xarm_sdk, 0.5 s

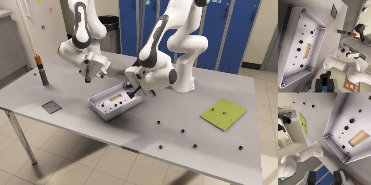R 425 -61 221, -27 75 -60, -7 -64 -77, 27. L 474 140 222, -16 -85 -50, 9 -51 85, 7. Camera 1345 541 880, -75 -30 -59, -37 93 -1
right.set_servo_cartesian([424.7, -61.2, 221.1, -127.9, 13.2, 9.8])
right.set_gripper_position(291)
left.set_servo_cartesian([473.5, 139.8, 222.0, 120.2, 8.9, -5.2])
left.set_gripper_position(73)

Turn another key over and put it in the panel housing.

right.set_servo_cartesian([415.2, -55.4, 251.6, -108.5, 6.0, 6.2])
left.set_servo_cartesian([427.0, 85.0, 258.8, 99.3, 3.0, -2.4])
left.set_gripper_position(0)
